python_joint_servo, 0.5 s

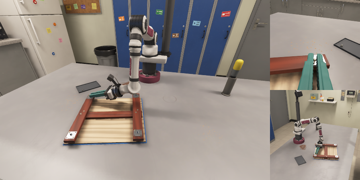R joints 1 65 104 -118 87 -36, 387 -238 55, 8 -96 -28, -100 -9 0, 6. Camera 867 158 434, -81 -26 -52, -29 96 -2
arm.servo_j([0.016, 1.128, 1.820, -2.058, 1.514, -0.636])
arm.gripper.move(0.006)

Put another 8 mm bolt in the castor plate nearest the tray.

arm.servo_j([0.017, 1.139, 1.812, -2.060, 1.514, -0.632])
arm.gripper.move(0.000)
